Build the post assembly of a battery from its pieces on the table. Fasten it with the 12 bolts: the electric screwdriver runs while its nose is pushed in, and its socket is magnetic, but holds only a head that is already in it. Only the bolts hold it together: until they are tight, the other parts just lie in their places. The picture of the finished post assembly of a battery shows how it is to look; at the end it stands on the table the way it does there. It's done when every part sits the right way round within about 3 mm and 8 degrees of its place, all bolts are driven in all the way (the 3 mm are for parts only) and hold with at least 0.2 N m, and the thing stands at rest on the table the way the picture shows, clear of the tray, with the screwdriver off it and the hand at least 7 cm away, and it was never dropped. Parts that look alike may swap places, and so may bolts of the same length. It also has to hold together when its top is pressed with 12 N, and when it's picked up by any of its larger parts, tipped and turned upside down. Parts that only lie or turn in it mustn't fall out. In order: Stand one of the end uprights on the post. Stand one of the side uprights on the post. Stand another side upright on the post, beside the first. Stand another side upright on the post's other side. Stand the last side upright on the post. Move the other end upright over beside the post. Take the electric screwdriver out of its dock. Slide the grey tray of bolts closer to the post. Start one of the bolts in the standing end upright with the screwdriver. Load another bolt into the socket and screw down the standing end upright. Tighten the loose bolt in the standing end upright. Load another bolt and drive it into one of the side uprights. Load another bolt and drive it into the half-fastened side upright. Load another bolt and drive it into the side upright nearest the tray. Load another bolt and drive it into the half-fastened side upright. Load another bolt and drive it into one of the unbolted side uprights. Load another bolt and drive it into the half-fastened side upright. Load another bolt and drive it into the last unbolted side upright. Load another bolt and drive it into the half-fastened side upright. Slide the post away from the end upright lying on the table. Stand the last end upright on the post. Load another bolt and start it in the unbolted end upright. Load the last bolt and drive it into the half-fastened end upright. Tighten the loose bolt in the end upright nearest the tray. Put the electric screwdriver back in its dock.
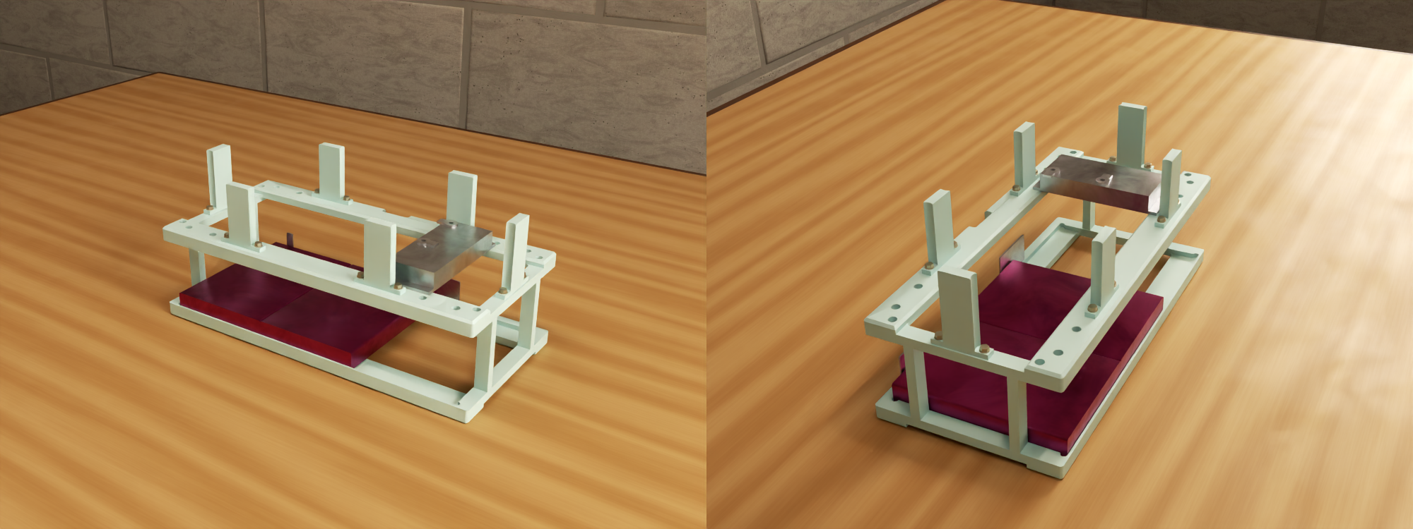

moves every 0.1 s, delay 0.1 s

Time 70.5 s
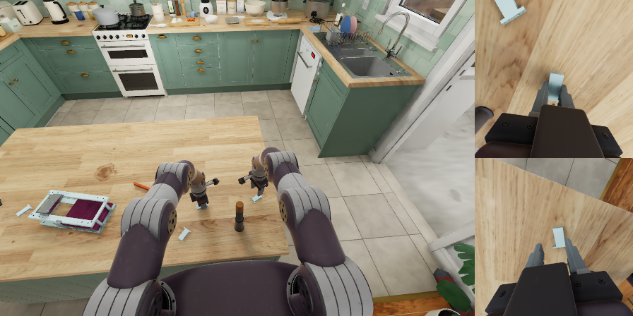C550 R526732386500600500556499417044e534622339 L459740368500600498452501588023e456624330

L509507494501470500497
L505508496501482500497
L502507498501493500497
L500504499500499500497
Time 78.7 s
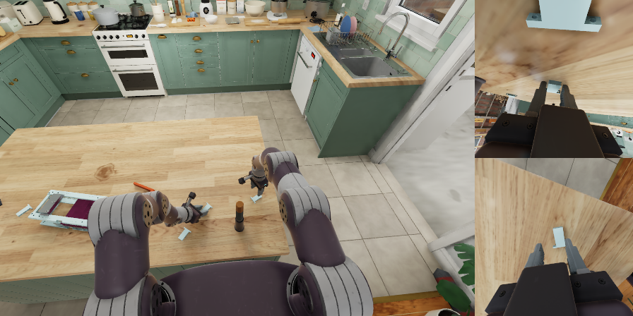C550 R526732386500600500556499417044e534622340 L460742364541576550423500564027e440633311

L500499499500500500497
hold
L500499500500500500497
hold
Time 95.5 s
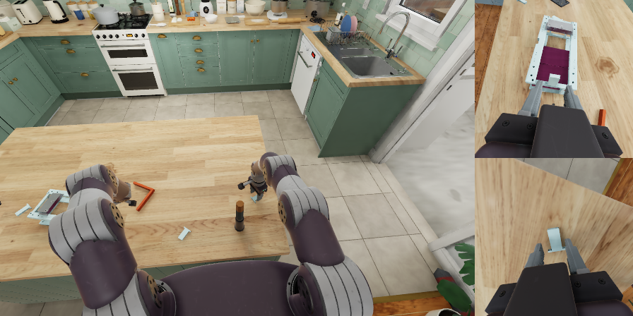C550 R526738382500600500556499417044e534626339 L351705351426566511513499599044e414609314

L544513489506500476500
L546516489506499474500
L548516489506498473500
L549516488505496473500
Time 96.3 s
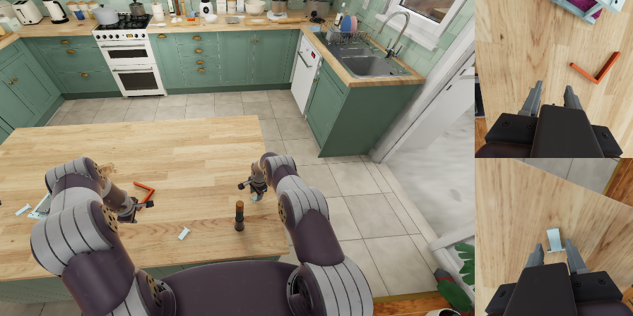C550 R526738382500600500556499417044e533626339 L391717343487597521495478597044e414597309

L548512488502493472500
L549512488500494472500
L549511488499494472500
L549510488499493472500
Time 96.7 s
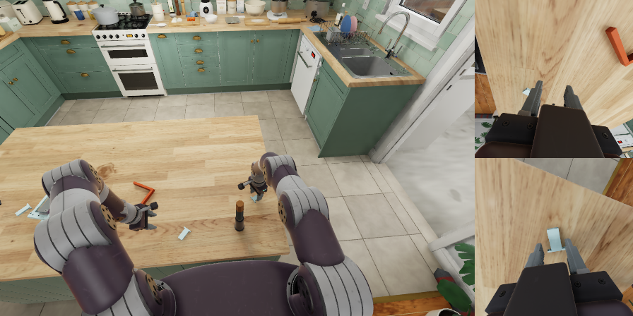C550 R526738382500600500556500417044e534626339 L412723339523595523477483596044e409600310

L545509488498494474500
L541508489498495476500
L532506491498496481500
L521503494499498487500
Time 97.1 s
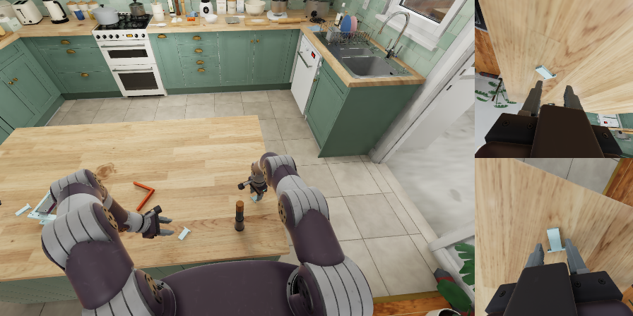C550 R526738382500600500556500417044e534626339 L430727334554581523465496594044e406610311

L511501497500499493500
hold
hold
hold
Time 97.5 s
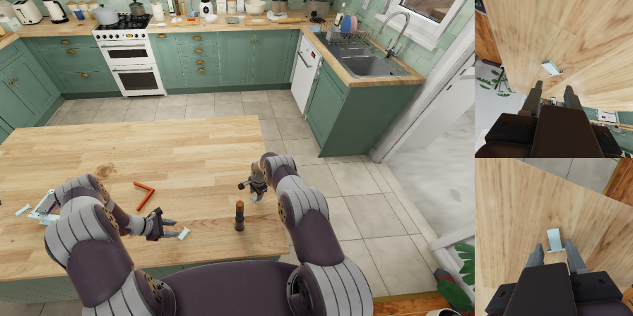C550 R526738382500600500556499417044e534626339 L434727334560576523464500593044e405615311

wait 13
R501499499500500501497
R502501499500500501497
R503503499500500500497
R502504498500500500500
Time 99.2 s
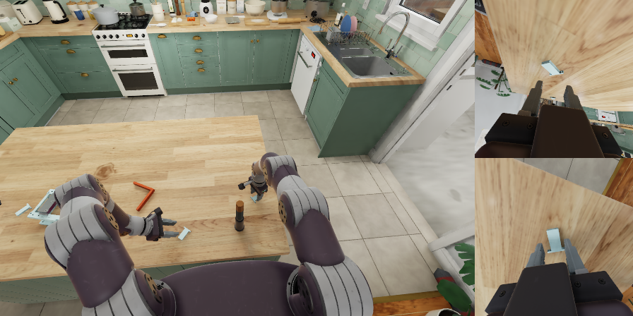C550 R526738382500600499556500417037e534626339 L434727334560576523464500593044e405615311

R502504499
R502504499
R501504499
R501503499
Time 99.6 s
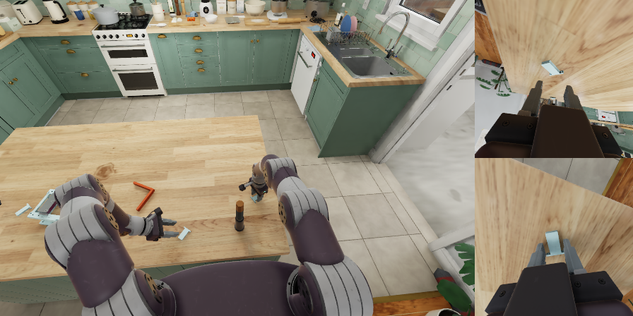C550 R527740382500600499556500417038e534628339 L434727334560576523464500593044e405615311

R501503499500500500503
R500502499
R500501499
R501501499501500500497
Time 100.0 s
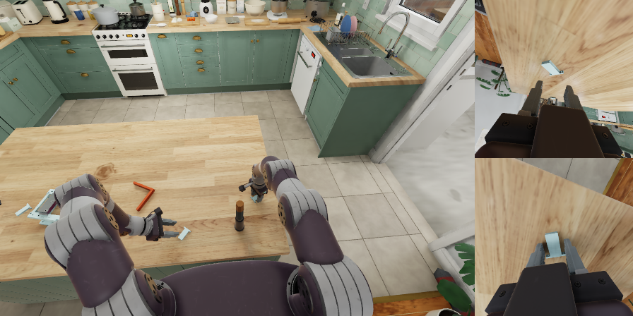C550 R527742382500600499556499417041e534630338 L434727334560576523464500593044e405615311

hold
R501500499
R500500499
R500501499
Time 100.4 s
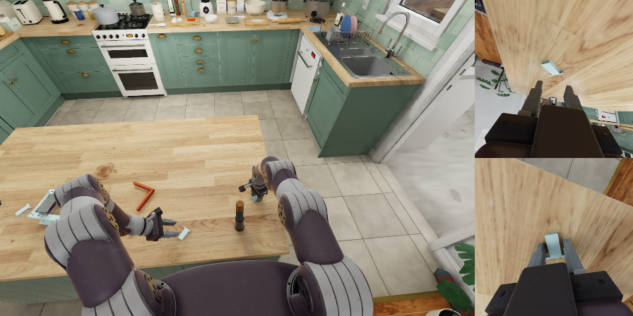C550 R527742382500600500556500417038e534631338 L434727334560576523464500593044e405615311

hold
R501500499500500500503
R501501499
R501501499500500501497
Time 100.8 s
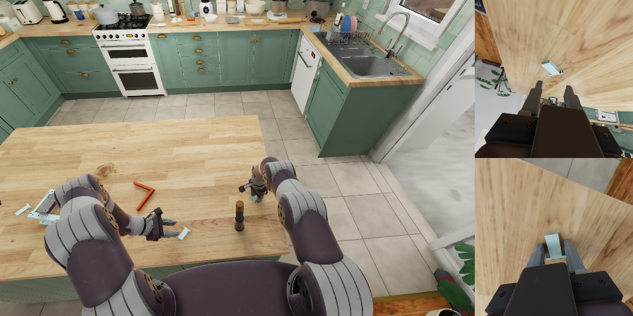C550 R527743382500600500556500417040e534632338 L434727334560576523464500593044e405615311

R501499499500500500500
hold
hold
hold
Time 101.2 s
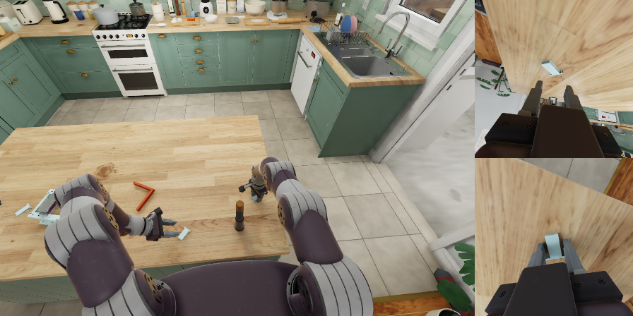C550 R527743382500600500556500417037e534632338 L434727334560576523464500593044e405615311

hold
R501499499500500500503
hold
R500499499500500501497
hold
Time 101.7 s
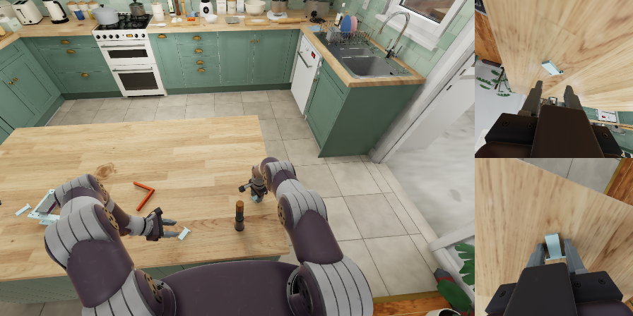C550 R527743382500600499556500417041e534632338 L434727334560576523464500593044e405615311

R501499499500500500497
R501499499500500500497
hold
R501499499500500500497
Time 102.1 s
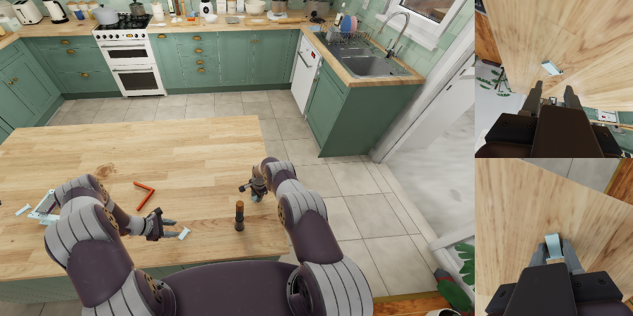C550 R527743382499600499556500417035e534632338 L434727334560576523464500593044e405615311

hold
R501499499500500500497
hold
R500499499500500500497
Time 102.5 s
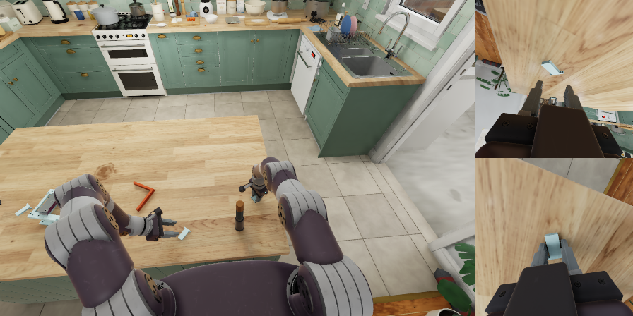C550 R527743382500600499556499417029e535632338 L434727334560576523464500593044e405615311

hold
R501499499500500500497
hold
R501499499501500500497
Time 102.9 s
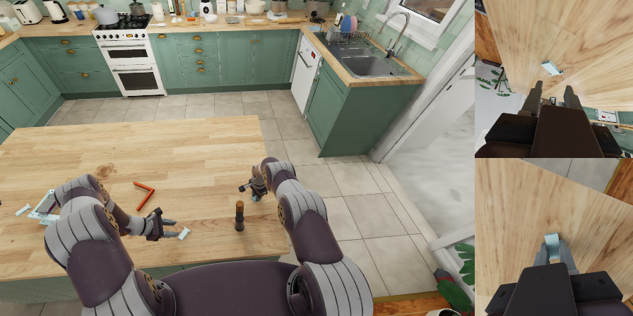C550 R527743382500600499556499417023e534632338 L434727334560576523464500593044e405615311

hold
R500499499500500500497
R501499499500500500497
R501499499500500501497
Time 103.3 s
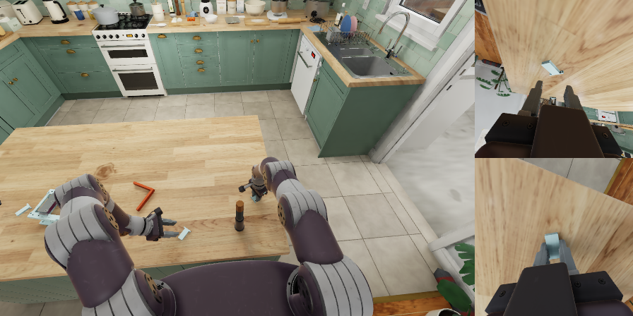C550 R527743382500600500556500417023e534632338 L434727334560576523464500593044e405615311

R501499499500500501497
R501499499500500500497
R501499499500500500497
R500499499500500500497
R500499499500500500497
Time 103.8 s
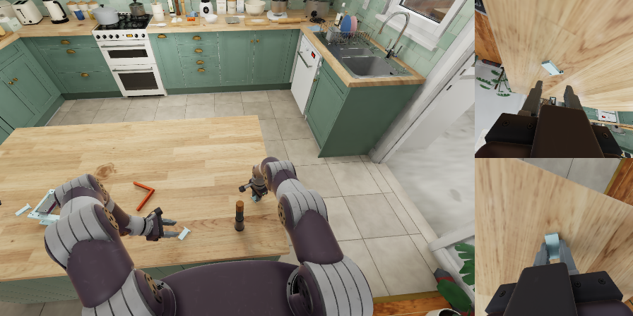C550 R527743382499600500556500417023e535632338 L434727334560576523464500593044e405615311

R501499499500500500497
R501499499500500500497
R501499499500500500497
R500499499500500500497
R500495499500502500497
R500491499500507500497
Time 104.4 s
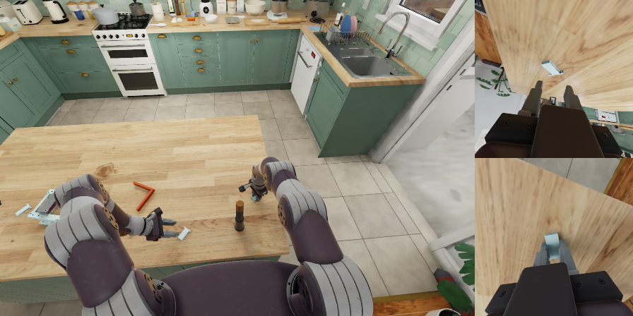C550 R527743382500600499556500417023e534632338 L434727334560576523464500593044e405615311

R501492500500519500497
R501496500500531500497
R501499500500538500497
R501499500500542500497
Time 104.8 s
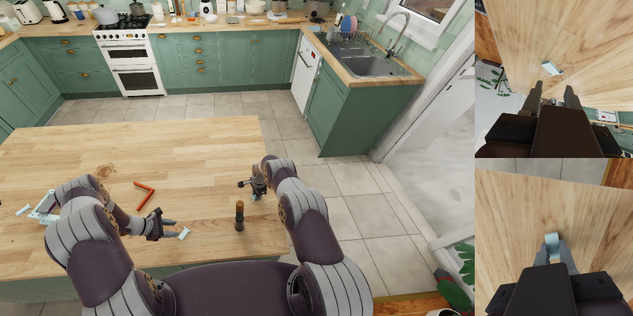C550 R527741382500600499532499405023e534629339 L434727334560576523464500593044e405615311

R501499500501543500497
R501499501501543500497
R501499500500540500497
R501500500500536500497
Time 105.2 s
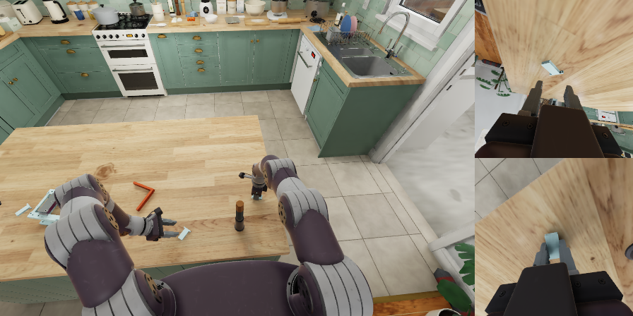C550 R527741383500600500461500408023e534630339 L434727334560576523464500593044e405615311

R501503500500523500497
R500506499500510500497
R500505499501503500497
hold
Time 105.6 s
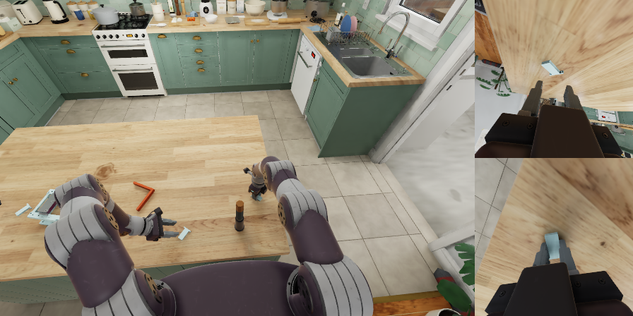C550 R527743383500600500436500423023e534632338 L434727334560576523464500593044e405615311

R501500499
hold
hold
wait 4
R501499499500501500521
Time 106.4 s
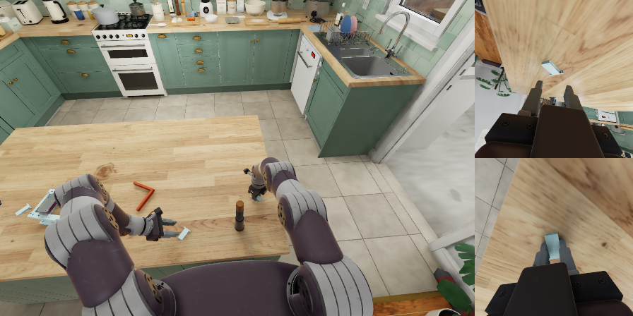C550 R527743383500600500436500423023e534632338 L434727334560576523464500593044e405615311

hold
R501499499500500500500
hold
R500496499
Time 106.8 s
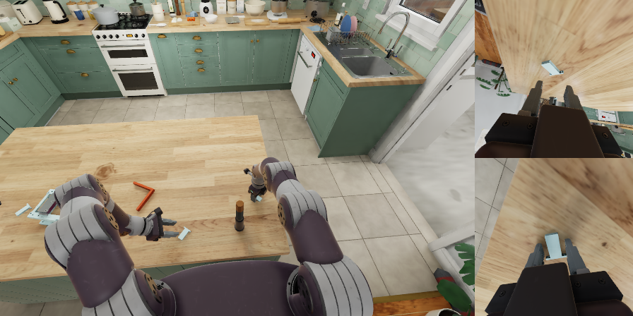C550 R527743383500600500436500423044e534632338 L434727334560576523464500593044e405615311

R500491499500500501500
R500488499500500506500
R499487498499499513500
R498488497500499518500
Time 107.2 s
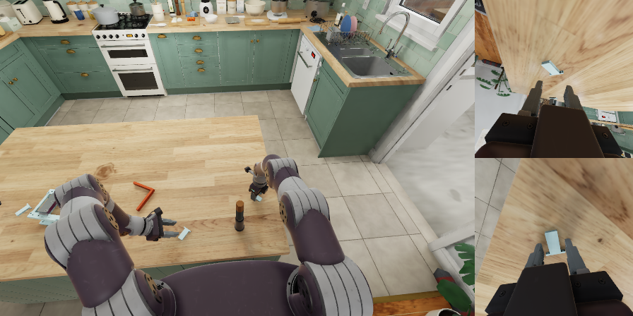C550 R527740383494600500436496423044e536629339 L434727334560576523464500593044e405615311

R499488498502499521500
R499489498506500522500
R500490498509501521500
R502492498512502519500
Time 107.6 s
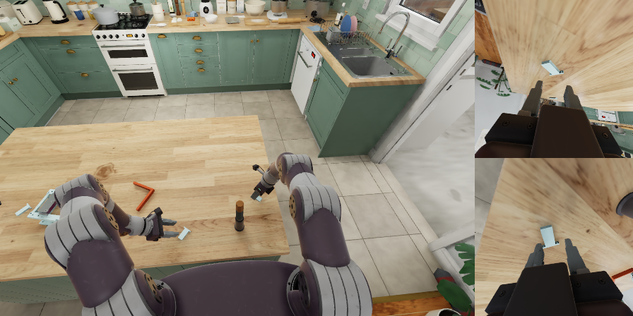C550 R525735382465593505440482422044e545624339 L433727334560576523464500593044e405615311

R505494497515504517500
R506499497518505512500
R506503499519505505500
R505505500516504501500
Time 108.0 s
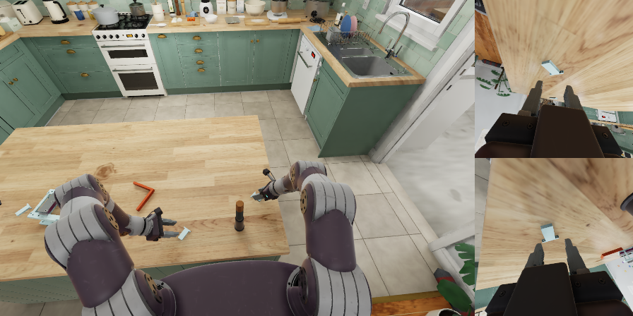C550 R527734381448581528439488422044e554625334 L433727334560576523464500593044e405615311

R504504499511503499500
R503502499506502499500
hold
hold
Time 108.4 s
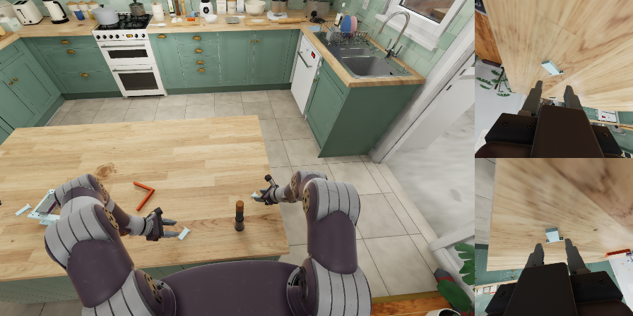C550 R529736382450576541436499423044e555629328 L433727334560576523464500593044e405615311

hold
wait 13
R500499499500500500497
R500501499
R500503499501500499497
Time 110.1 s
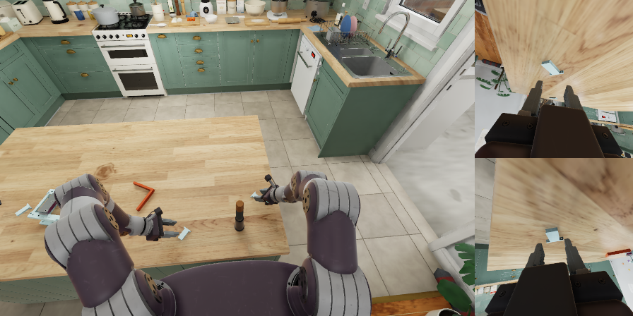C550 R529736382450576541436499423041e555629328 L433727334560576523464500593044e405615311

R500504499501500499497
R500504498500500500496
R500504498
R501504499
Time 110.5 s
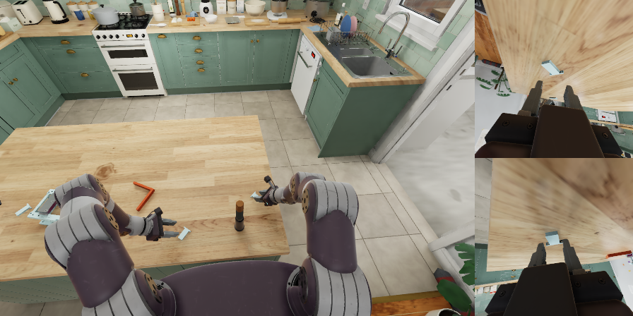C550 R528738381450576541436500423035e554631327 L433727334560576523464500593044e405615311

R501503499
R500503499
R500503499
R500502499
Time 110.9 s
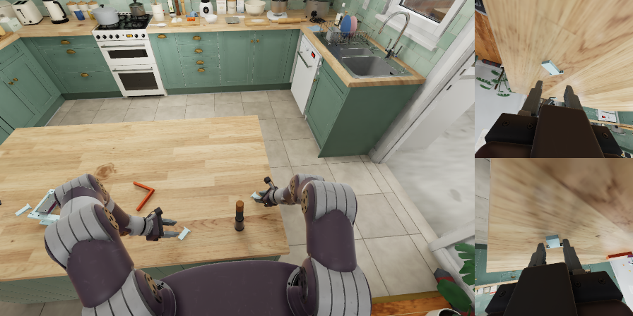C550 R528740382450576541436500423035e554633327 L433727334560576523464500593044e405615311

R501501499
R501501499
hold
R500500499
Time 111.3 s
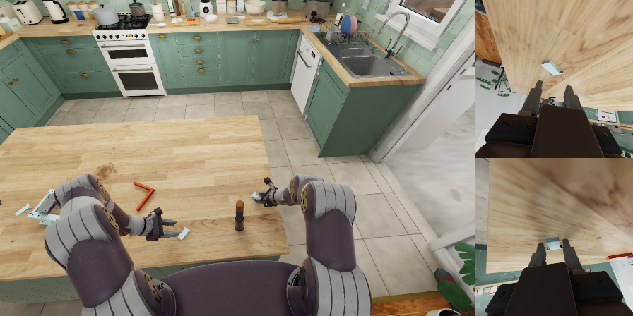C550 R528741381450576541436500423035e554634327 L433727334560576523464500593044e405615311

R500500499
R500500499
R501500500
R501501499
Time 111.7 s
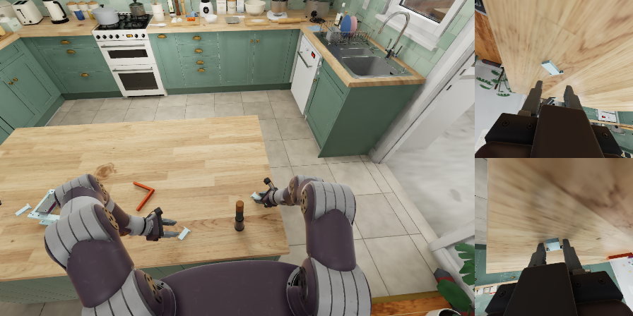C550 R528741381450576541436500423036e554634327 L433727334560576523464500593044e405615311

R500499499
hold
hold
hold
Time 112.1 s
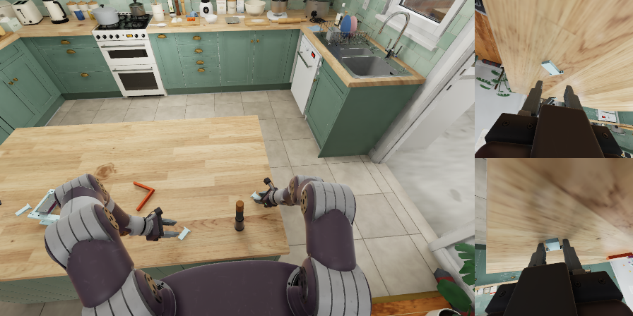C550 R528741381450576541436500423036e554634327 L433727334560576523464500593044e405615311

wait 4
R501499500500500500497
R501499499500500500497
R501499499500500500497
hold
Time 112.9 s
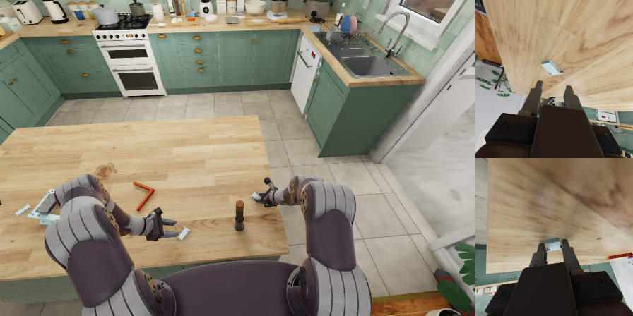C550 R528741381450576541436500423032e554634327 L433727334560576523464500593044e405615311

R500499499500500500497
hold
R500499499500500500497
hold
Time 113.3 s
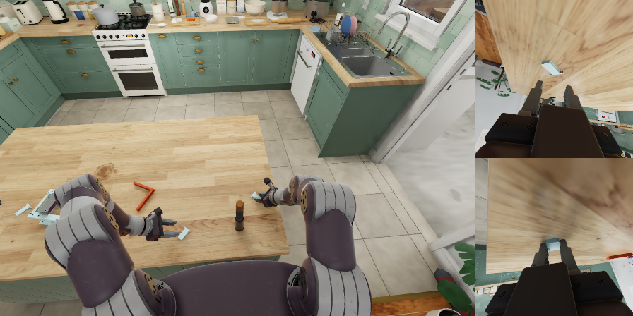C550 R528741381450577541436500423026e554634327 L433727334560576523464500593044e405615311

R501499499500500500497
hold
R500499500500500500497
R500499500500500500497
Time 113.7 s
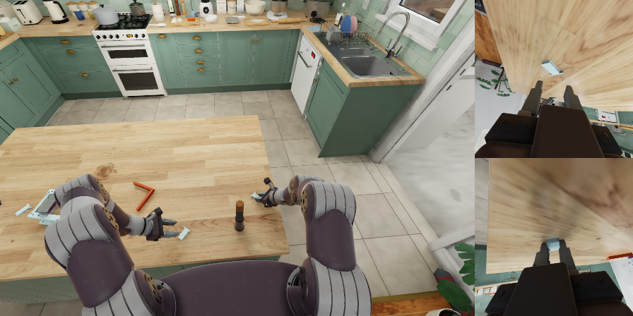C550 R528741381450577541436500423022e554634327 L433727334560576523464500593044e405615311

R500499499500500500497
R501499499501500500497
R501499499501500500497
R500499499500500500497
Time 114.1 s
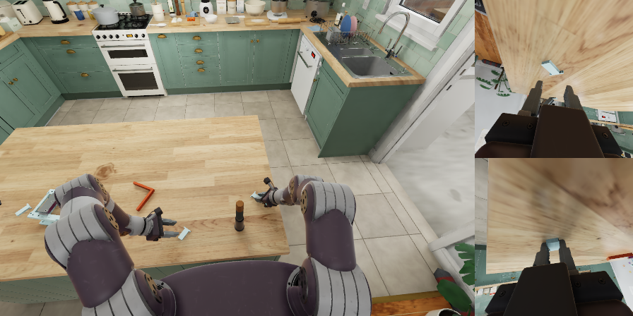C550 R528741381451577541436500423022e554634327 L433727334560576523464500593044e405615311

R500499499500500500497
R500500499500500500497
R501499499500500500497
R501499499500500500497
R500499499500500500497
R500499499500500500497
R500499499500500500497
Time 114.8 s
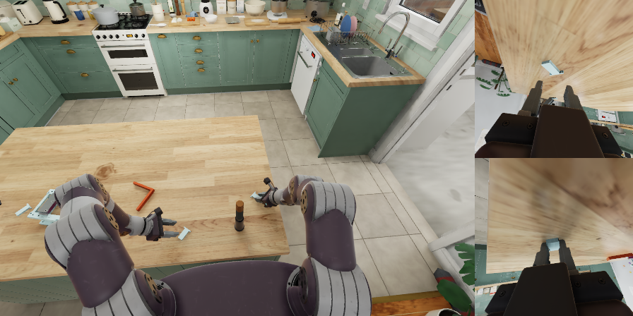C550 R528741381451577541436500423022e554634327 L433727334560576523464500593044e405615311

R500499499500500500497
R500499499500500500497
R501499500500500500497
R501499500500500500497
R500499499500500500497
R500499499501500500497
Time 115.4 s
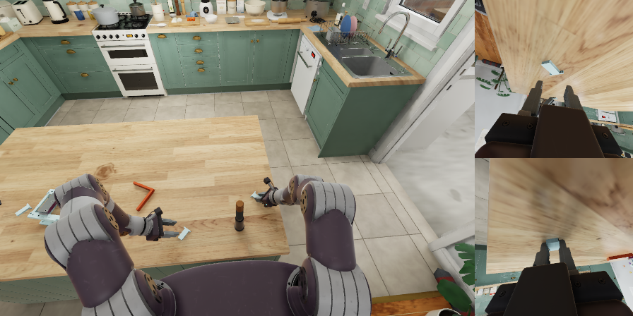C550 R528741381451577541436500423022e554634327 L433727334560576523464500593044e405615311

R501499499501500501497
R501499499500500501497
R500500499500500500497
R500499499500500500497
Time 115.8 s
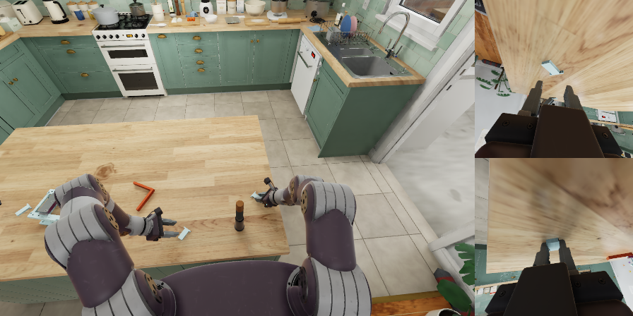C550 R528741381450576541436500423022e554634327 L433727334560576523464500593044e405615311

R500499499500500500497
R500500499500500500497
hold
R500499499500500500497
R500499499500500500497
R501499499500500500497
R501499500500500500497
hold
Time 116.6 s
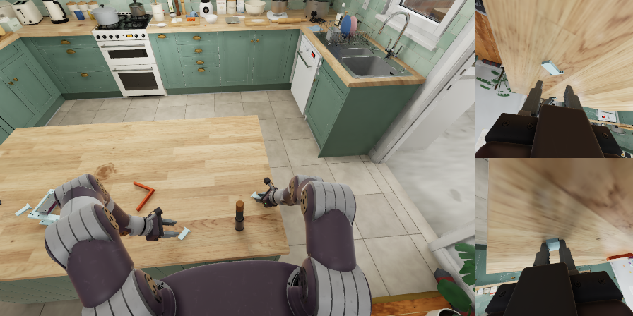C550 R528741381451577541436500423022e554634327 L433727334560576523464500593044e405615311

R500499499
hold
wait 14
R500494499 L501500499500497500500
R500488500501499499500 L502501499500493499500
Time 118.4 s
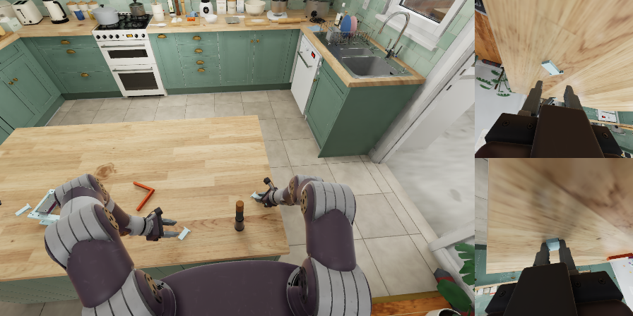C550 R528741381451577541436500423022e554634327 L433727334560576523464500593044e405615311

R501481501502493494500 L504503499499486498500
R501475503504486487500 L506505499499480498500
R501477505506480481497 L507507499499476499500
R501483507507476476497 L507509499499473500500
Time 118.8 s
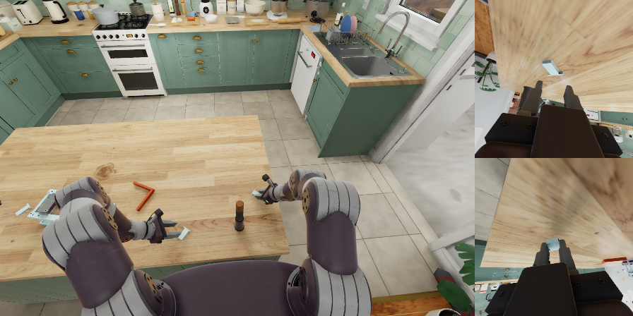C550 R529733382454580539445509417022e553626328 L435729334556575534446502584044e405617309

R502486508508474474497 L507510499500474501500
R503486509508473473497 L507509498501478502500
R504486509508473473497 L504507498501484503500
R503484510509474474497 L503504498501490503500
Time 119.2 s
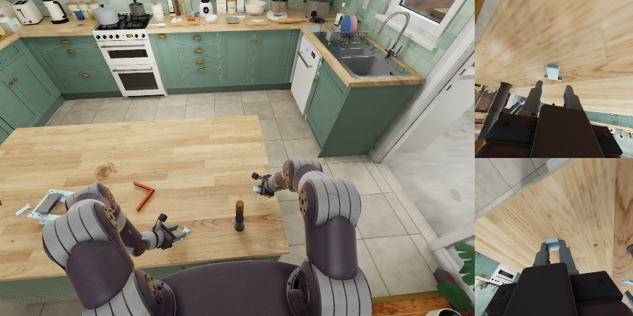C550 R529727386472589535487533407022e546616329 L438733334540576551420502560044e410621308

R502483511509475474497 L502502498501495502500
R503483510509476473497 L501500499
R503482511510476473497 L500499499500499500500
R502482512511477473497
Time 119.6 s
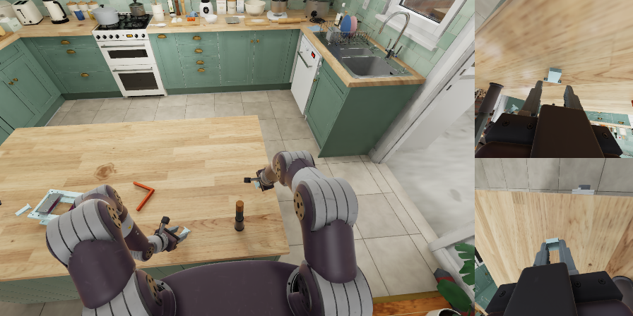C550 R531720391493591541536541416022e539609330 L438735333533576556414499552044e413623308

R502482512511478474497
R502483510511478474497
R503492497510476474497
R504504482509475473497
